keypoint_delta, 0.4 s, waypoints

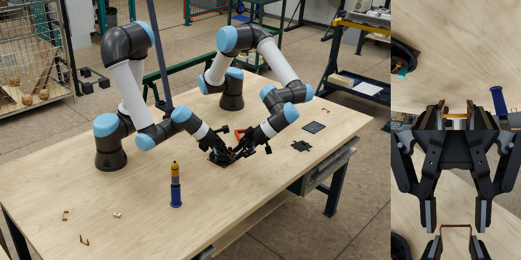R 136 931 1328, 70 71 -1, -2 1 -100, 34. L 179 918 1327, -71 71 2, -2 1 -100, 49. Camera 1067, 0 52 85, 100 0 0

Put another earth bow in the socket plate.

R500500500500500496500500505 L500500500501500521499500479
